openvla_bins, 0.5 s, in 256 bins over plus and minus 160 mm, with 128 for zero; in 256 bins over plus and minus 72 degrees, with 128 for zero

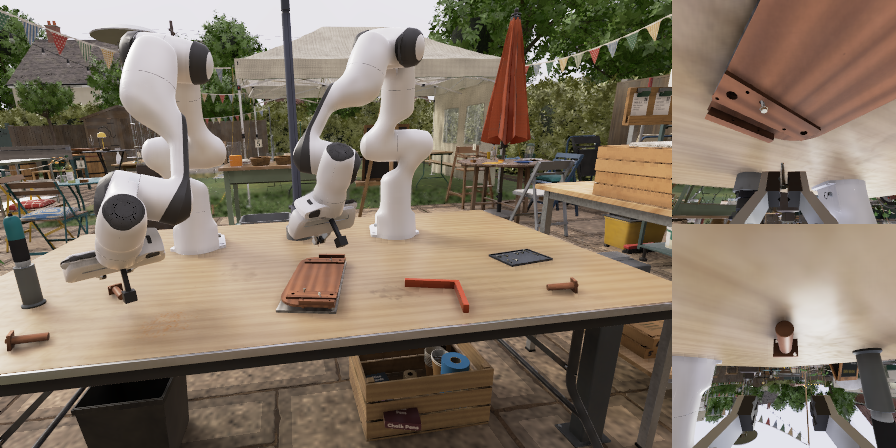R -535 115 854, -50 50 71, -74 19 -65, 44. L -49 45 1012, -21 80 57, -83 17 -54, 6. Camera 380, -3 -97 -25

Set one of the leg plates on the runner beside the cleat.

128 128 128 128 128 128 139 127 132 130 128 128 128 0
